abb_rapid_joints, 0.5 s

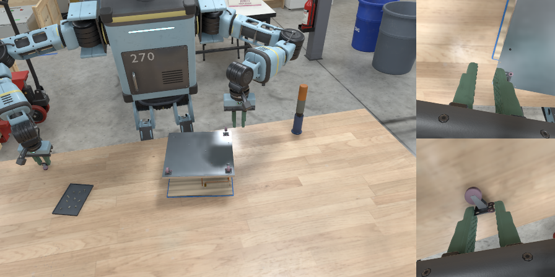R joints 95 83 -126 102 -98 62 30, 243 -521 22, -27 -4 -96, -12 -99 8, 24. L joints 83 58 -77 119 -102 91 48, 400 272 192, 0 0 -100, -19 -98 0, 22. Torso joints 487. Base. Camera 1377 0 927, -77 12 -62, 18 98 -4
T_ROB_R: MoveAbsJ [95.2,82.6,-126.0,101.9,-98.2,61.8,29.9], vmax, fine, tool0;
T_ROB_R: g_MoveTo 24.3;
T_ROB_L: MoveAbsJ [83.3,58.5,-76.7,119.1,-102.2,90.9,48.2], vmax, fine, tool0;
T_ROB_L: g_MoveTo 22.0;
Set_torso [486.9];
Set_base [0.0,0.0,0.0];

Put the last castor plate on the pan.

T_ROB_R: MoveAbsJ [95.6,83.0,-125.7,102.5,-98.5,62.7,30.1], vmax, fine, tool0;
T_ROB_R: g_MoveTo 0.0;
T_ROB_L: MoveAbsJ [83.1,57.9,-76.3,119.1,-102.0,90.2,49.1], vmax, fine, tool0;
Set_base [0.0,0.3,0.0];
